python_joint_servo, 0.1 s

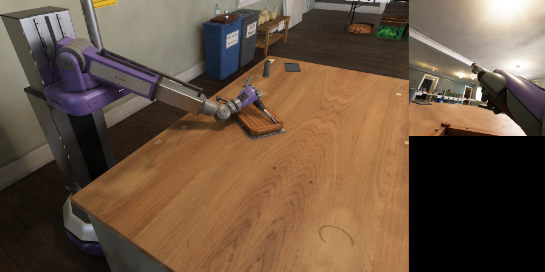R joints -30 67 184 131 -53 -109, 641 521 101, 11 93 -35, 47 26 84, 0, tips 66 95 79, 22 35 70, 5 34 73, -11 31 73, -28 43 76. Torso joints 595. Base. Camera 1123 -619 698, -47 67 -58, 83 56 -2
arm.servo_j([-0.516, 1.164, 0.184, 2.278, -0.922, -1.910])
arm.gripper.move(0.000)
arm.move_thumb(0.066, 0.095, 0.079)
arm.move_index(0.022, 0.035, 0.070)
arm.move_middle(0.005, 0.034, 0.073)
arm.move_ring(-0.011, 0.031, 0.073)
arm.move_little(-0.028, 0.043, 0.076)
torso.move(0.595)
base.move(0.000, 0.000, 0.000)

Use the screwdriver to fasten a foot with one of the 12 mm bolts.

arm.servo_j([-0.493, 1.203, 0.181, 2.018, -0.889, -1.721])
arm.move_thumb(0.065, 0.095, 0.079)
arm.move_index(0.022, 0.035, 0.066)
arm.move_middle(0.005, 0.034, 0.067)
arm.move_ring(-0.011, 0.032, 0.069)
arm.move_little(-0.028, 0.043, 0.075)
